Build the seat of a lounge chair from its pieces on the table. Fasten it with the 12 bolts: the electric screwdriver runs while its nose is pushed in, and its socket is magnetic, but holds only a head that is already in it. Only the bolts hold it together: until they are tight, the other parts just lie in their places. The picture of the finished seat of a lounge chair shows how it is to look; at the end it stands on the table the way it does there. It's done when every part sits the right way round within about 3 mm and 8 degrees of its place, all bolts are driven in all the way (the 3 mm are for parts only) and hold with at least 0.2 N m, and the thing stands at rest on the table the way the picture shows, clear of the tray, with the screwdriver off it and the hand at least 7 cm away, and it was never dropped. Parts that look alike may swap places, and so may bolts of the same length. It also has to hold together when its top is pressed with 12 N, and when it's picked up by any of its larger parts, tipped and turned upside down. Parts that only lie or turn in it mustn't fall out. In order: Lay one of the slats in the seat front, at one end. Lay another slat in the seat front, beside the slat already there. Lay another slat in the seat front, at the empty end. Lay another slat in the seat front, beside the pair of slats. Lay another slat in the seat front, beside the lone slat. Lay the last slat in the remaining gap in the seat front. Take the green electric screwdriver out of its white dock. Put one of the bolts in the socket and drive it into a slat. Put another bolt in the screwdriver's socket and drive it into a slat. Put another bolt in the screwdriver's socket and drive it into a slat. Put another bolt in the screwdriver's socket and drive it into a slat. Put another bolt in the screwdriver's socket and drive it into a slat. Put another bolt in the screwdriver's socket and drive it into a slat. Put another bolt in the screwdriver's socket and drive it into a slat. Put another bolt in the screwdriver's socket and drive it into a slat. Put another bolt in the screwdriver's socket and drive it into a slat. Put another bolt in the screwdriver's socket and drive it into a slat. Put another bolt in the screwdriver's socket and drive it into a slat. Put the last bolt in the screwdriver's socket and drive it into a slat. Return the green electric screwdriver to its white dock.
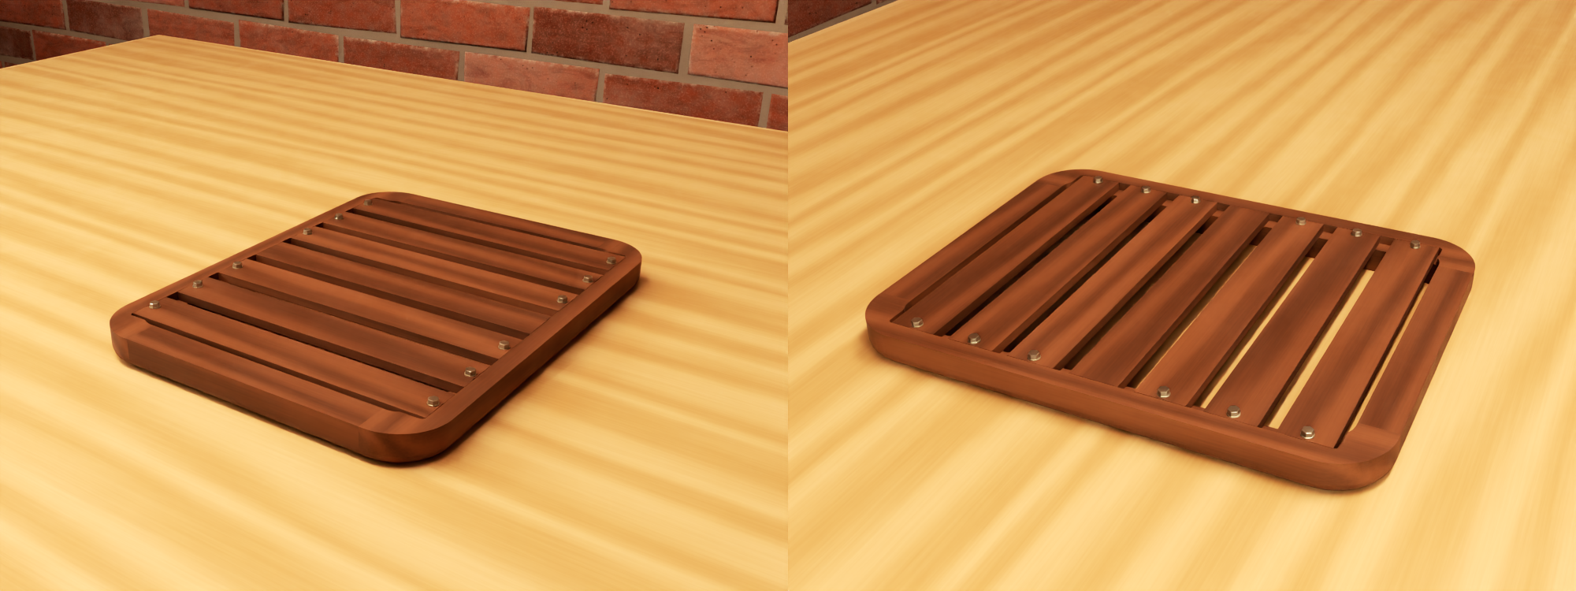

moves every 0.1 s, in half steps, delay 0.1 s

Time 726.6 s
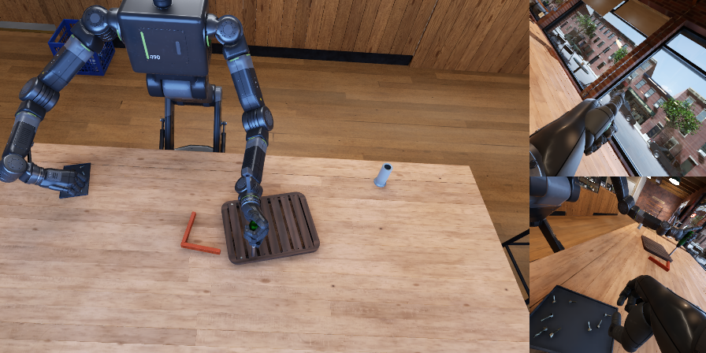C553 R346768438509597521599489508004t517533606i518561608m506544574r490540566l478539559e316717497 L494724365448490415415516550000t565405579i521462573m505466570r489472564l472460573e506735494

R502498499 L501518502
hold
Lr499497494
hold
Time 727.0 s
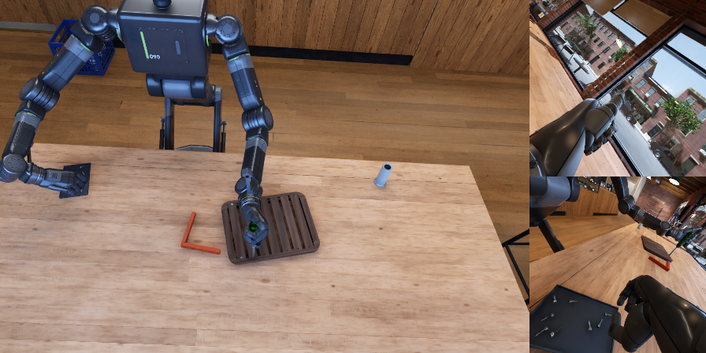C553 R346768438509597521599489508004t517533606i518561608m506544574r490540566l478539559e316717497 L494724364448491415415516550000t565405579i521462573m505466570r489472564l472460573e506735494

L502516506
hold
hold
hold
